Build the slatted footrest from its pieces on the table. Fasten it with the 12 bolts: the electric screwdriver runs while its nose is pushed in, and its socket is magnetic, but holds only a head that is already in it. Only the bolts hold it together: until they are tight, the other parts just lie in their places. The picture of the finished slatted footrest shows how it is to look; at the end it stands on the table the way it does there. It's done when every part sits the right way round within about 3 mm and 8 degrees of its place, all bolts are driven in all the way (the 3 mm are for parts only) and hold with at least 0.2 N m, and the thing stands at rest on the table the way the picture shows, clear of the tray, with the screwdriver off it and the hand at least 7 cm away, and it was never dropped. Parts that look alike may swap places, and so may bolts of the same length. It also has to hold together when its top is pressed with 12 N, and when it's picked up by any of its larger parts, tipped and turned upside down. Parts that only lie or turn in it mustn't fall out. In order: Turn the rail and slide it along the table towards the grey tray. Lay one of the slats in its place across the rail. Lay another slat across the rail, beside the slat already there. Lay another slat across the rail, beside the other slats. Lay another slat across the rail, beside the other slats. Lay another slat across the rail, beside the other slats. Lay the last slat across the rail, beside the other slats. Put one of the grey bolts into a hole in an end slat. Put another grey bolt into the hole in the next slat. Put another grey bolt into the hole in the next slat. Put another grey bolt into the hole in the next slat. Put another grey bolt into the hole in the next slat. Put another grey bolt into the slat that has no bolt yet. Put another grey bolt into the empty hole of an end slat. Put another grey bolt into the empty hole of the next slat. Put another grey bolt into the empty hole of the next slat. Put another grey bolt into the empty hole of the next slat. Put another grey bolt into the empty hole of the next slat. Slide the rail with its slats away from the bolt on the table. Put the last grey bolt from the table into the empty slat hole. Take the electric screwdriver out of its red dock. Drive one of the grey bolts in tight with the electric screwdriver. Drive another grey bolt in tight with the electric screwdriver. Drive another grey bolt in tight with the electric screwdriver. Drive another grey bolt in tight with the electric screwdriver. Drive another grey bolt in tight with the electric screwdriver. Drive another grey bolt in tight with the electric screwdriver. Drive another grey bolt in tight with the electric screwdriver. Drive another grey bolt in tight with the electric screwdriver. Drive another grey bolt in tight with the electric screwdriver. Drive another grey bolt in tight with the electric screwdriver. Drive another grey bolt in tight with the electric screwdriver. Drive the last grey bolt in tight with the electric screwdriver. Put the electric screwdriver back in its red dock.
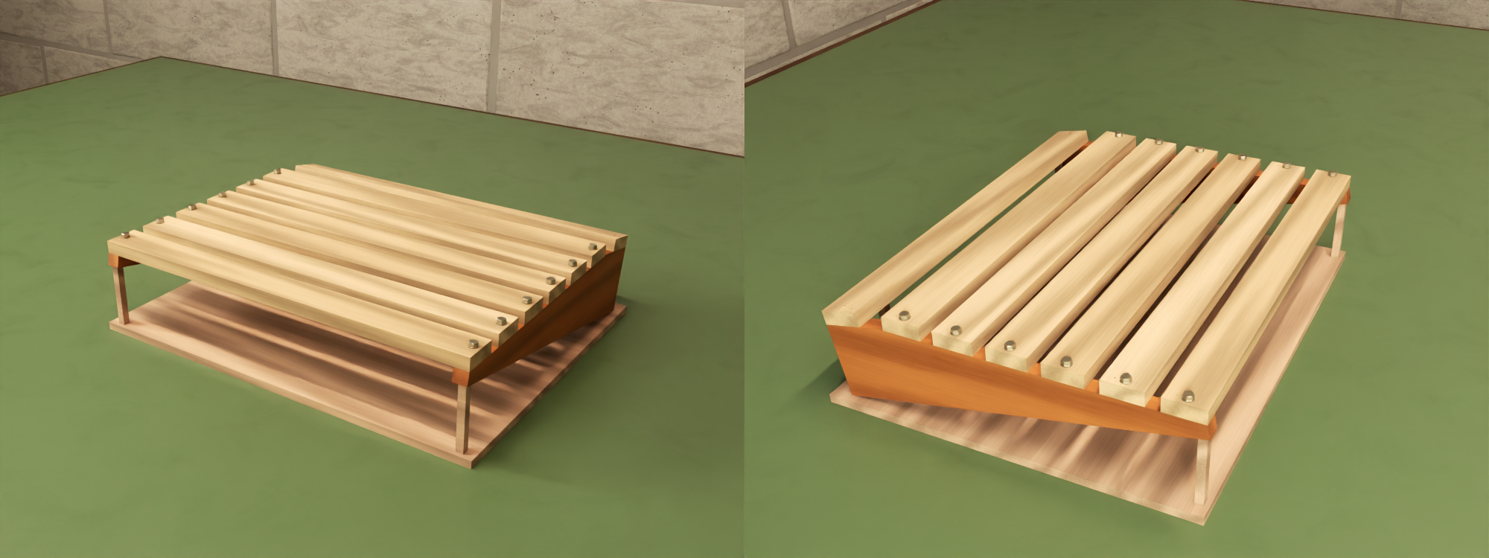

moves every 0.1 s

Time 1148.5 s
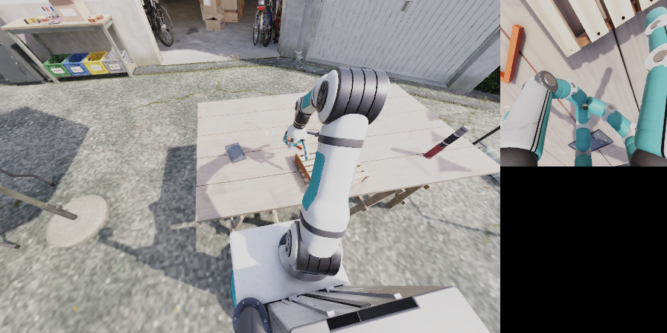C555 R560671398499600500405499469000t500492632i597469641m505507632r495506632l402468641e547547318 E489555

R553499492500501499500
R553499492500501499500
R553499492
R553499491500501499500
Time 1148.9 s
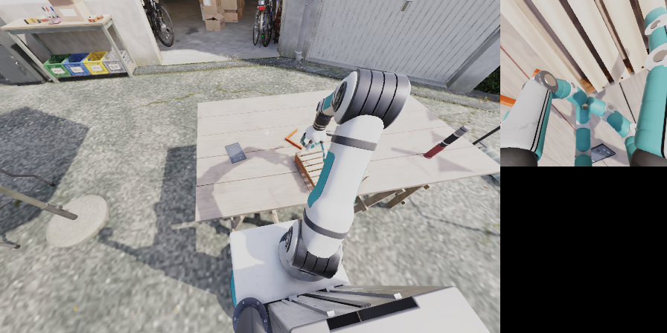C555 R583671395499600500405499470000t500492632i597469641m505507632r495506632l402468641e556549317 E489555

R553499490500502499500
R553498490
R553499491500501500500
R554500492500501500500
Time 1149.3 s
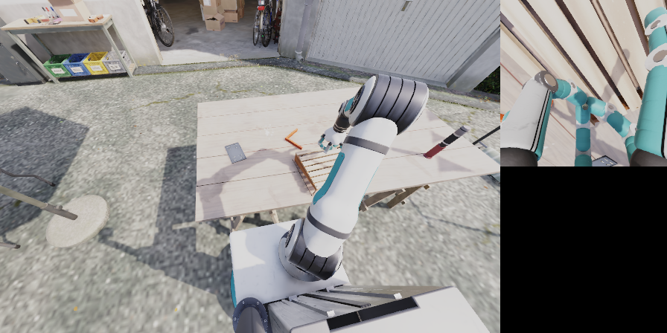C555 R605671391499600499404499472000t500492632i597469641m505507632r495506632l402468641e566551317 E489555

R554500494
R552500494500501499500m498497498
R551501494
R551505493500501499500
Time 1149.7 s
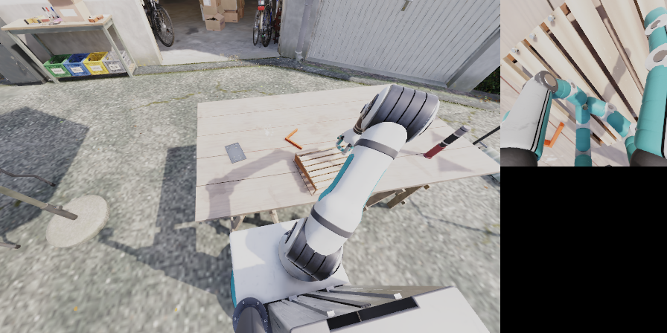C555 R625671389499600499404499473000t500492632i597469641m505507632r495506632l402468641e576558317 E489555

R548509493
R540511494500501500500
R531510495
R522508496500501499500
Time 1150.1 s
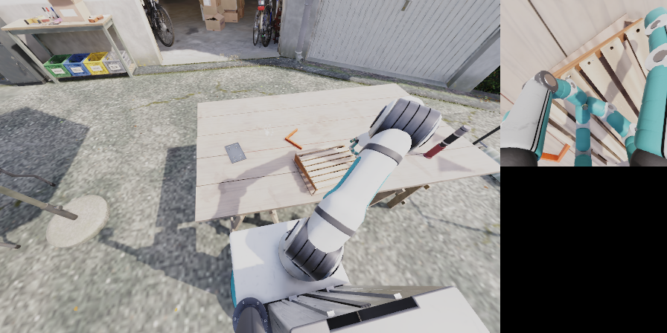C555 R645676386499600499403498474000t500492632i597469641m505507632r495506632l402468641e586566319 E489555

R513505497
R505501498
hold
hold
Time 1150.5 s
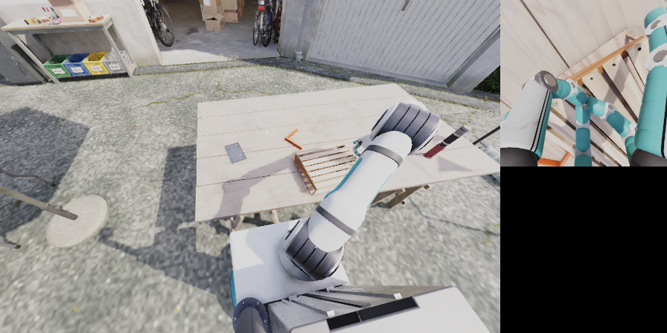C555 R649677385500600499403499475000t500492632i597469641m505507632r495506632l402468641e588568319 E489555

hold
Rt500502498r501500500
R499499499
hold
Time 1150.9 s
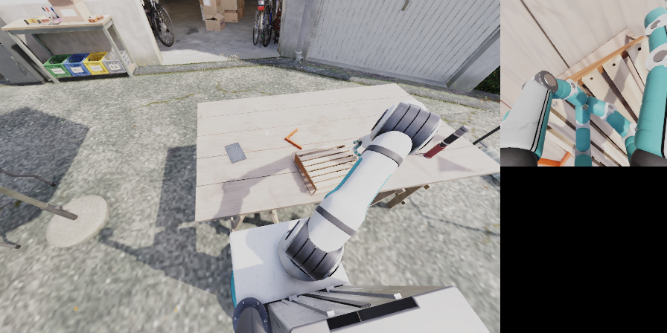C555 R649678385500600499403499475000t500493631i597469641m505507632r495506632l402468641e588568319 E489555

Rt500502499m498497497
hold
hold
hold
